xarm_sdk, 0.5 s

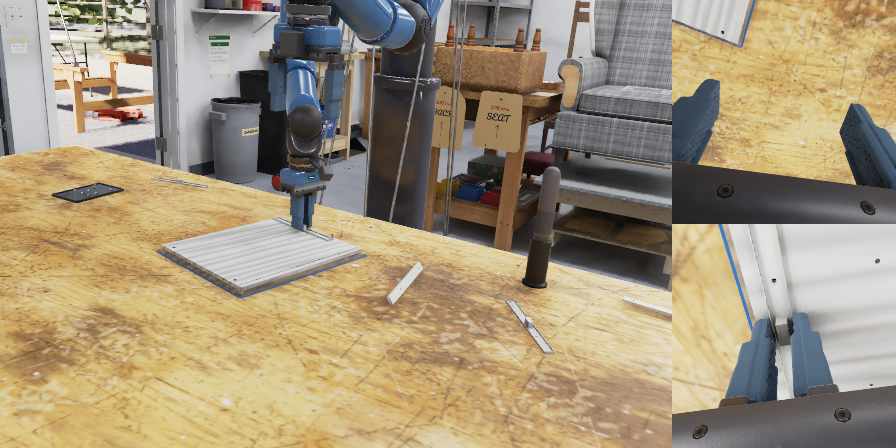R 345 13 792, 1 1 -100, 98 -19 1, 17. L 620 213 1097, 0 0 -100, 0 100 0, 94. Base. Camera 1427 810 1244, -79 -52 -32, -56 83 5
right.set_servo_cartesian([344.9, 13.1, 792.2, 179.6, -0.4, 79.0])
right.set_gripper_position(152)
left.set_servo_cartesian([620.0, 213.2, 1096.6, -180.0, 0.0, -180.0])
left.set_gripper_position(850)
base.move(0.0, 0.0, 0.0)

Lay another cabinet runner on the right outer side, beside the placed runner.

right.set_servo_cartesian([344.0, -3.4, 825.7, 179.5, -0.5, 79.5])
right.set_gripper_position(513)
left.set_servo_cartesian([619.7, 213.0, 1096.8, -180.0, 0.1, -180.0])
base.move(-0.1, 0.0, 0.0)
